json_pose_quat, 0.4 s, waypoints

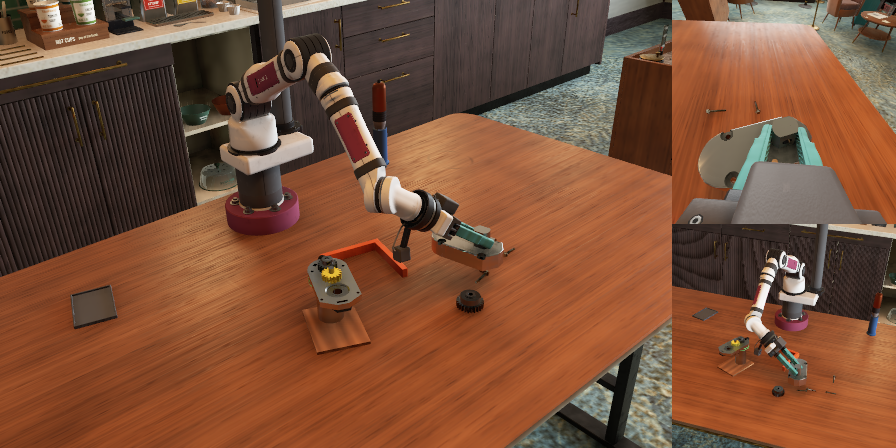R 524 150 109, 19 80 -58, 97 -22 1, 30. Camera 1208 -676 737, -70 52 -49, 61 79 -5
{"arm": {"position": [0.524, 0.150, 0.109], "rotation": [0.284, -0.693, -0.554, -0.363], "gripper": 0.030}}

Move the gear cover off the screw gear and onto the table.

{"arm": {"position": [0.444, 0.272, 0.090], "rotation": [0.332, -0.599, -0.661, -0.306], "gripper": 0.000}}
